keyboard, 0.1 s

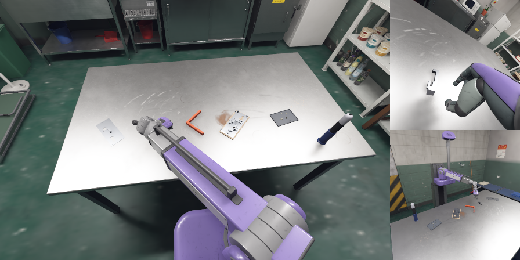R -171 820 568, -3 100 3, 47 -2 88, 19, tips 15 21 122, 15 74 123, 6 37 87, -9 31 78, -18 33 70. Base. Head -6 55. Camera 894, 0 82 57, 100 0 0

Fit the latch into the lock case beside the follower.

> a2 w3 e4 x1
